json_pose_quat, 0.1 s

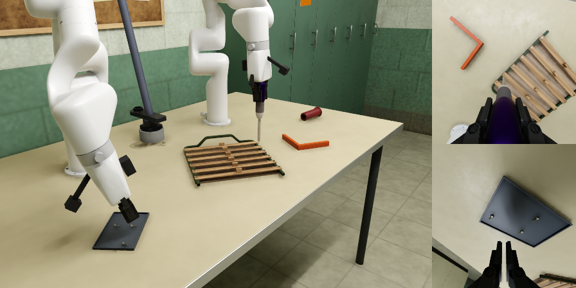R 494 -441 72, 17 27 -95, -94 33 -8, 6. L 410 177 218, 8 2 -100, 17 -98 -1, 36. Camera 1127 -812 512, -64 68 -37, 73 68 -2
{"right": {"position": [0.494, -0.441, 0.072], "rotation": [0.149, -0.577, 0.801, 0.060], "gripper": 0.006}, "left": {"position": [0.410, 0.177, 0.218], "rotation": [0.006, -0.995, -0.087, -0.039], "gripper": 0.036}}

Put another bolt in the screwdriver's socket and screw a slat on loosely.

{"right": {"position": [0.506, -0.456, 0.070], "rotation": [0.136, -0.429, 0.892, 0.040], "gripper": 0.008}, "left": {"position": [0.411, 0.177, 0.218], "rotation": [0.006, -0.995, -0.087, -0.040], "gripper": 0.000}}
